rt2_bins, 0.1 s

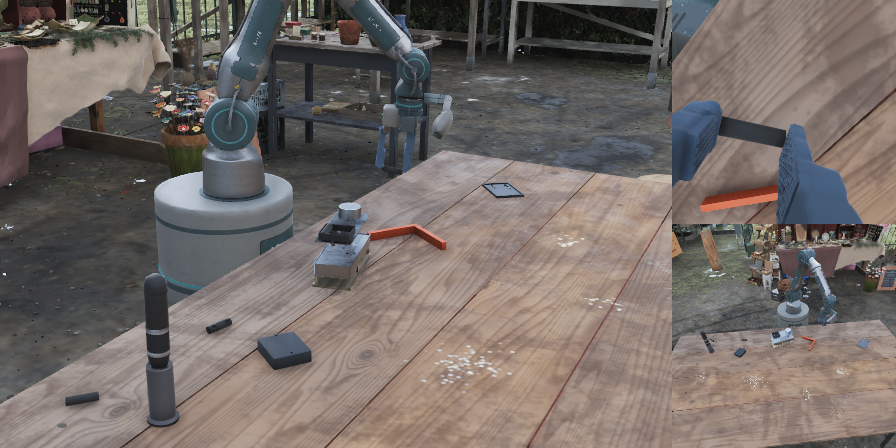R 384 223 130, -7 1 -100, 90 44 -6, 47. Base. Camera 1201 -1588 703, -46 82 -34, 87 49 1

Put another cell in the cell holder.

0 131 113 130 126 128 114 144 128 128 128
